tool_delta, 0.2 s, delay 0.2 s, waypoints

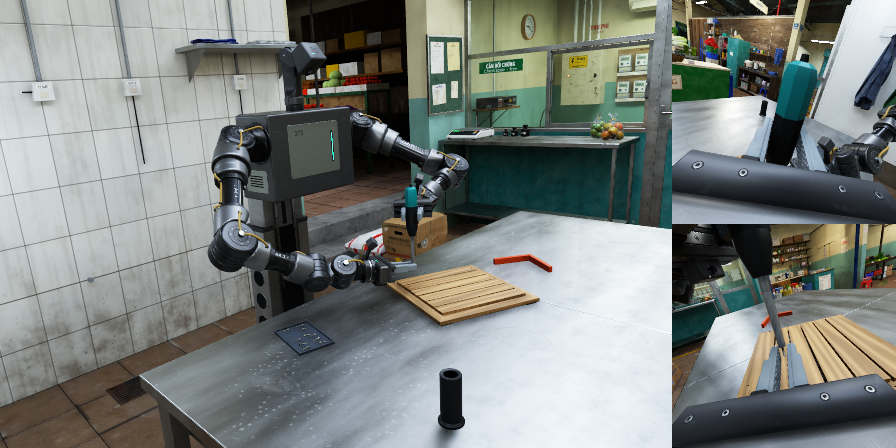R 178 494 1361, 94 10 33, 33 0 -94, 10. L 186 346 1357, -19 0 -98, -98 0 19, 32. Base. Camera 588, -2 25 97, 100 7 0

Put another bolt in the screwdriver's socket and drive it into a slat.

R497500469500499500500 L510496494500500500468 B500500501
